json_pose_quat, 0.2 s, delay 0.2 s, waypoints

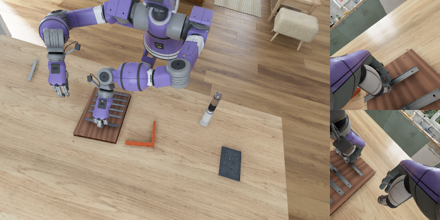R 523 -288 143, 0 0 -100, 94 35 0, 15, tips 15 32 125, 24 62 126, 6 62 126, -10 40 66. L 566 -115 52, 0 0 -100, -99 -11 0, 5, tips 15 -35 124, 24 -55 125, 7 -55 125, -10 -41 62. Base. Camera 1024 196 902, -59 -5 -81, -26 96 13
{"right": {"position": [0.523, -0.288, 0.143], "rotation": [0.000, -0.571, -0.821, 0.000], "gripper": 0.015, "thumb": [0.015, 0.032, 0.125], "index": [0.024, 0.062, 0.126], "middle": [0.006, 0.062, 0.126], "ring": [-0.010, 0.040, 0.066]}, "left": {"position": [0.566, -0.115, 0.052], "rotation": [0.003, 0.746, -0.665, -0.001], "gripper": 0.005, "thumb": [0.015, -0.035, 0.124], "index": [0.024, -0.055, 0.125], "middle": [0.007, -0.055, 0.125], "ring": [-0.010, -0.041, 0.062]}, "base": [0.000, 0.000, 0.000]}

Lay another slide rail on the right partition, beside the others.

{"right": {"position": [0.523, -0.288, 0.142], "index": [0.024, 0.063, 0.126]}, "left": {"position": [0.566, -0.118, 0.043], "gripper": 0.000, "thumb": [0.016, -0.039, 0.123], "index": [0.024, -0.052, 0.125], "middle": [0.006, -0.053, 0.124]}}
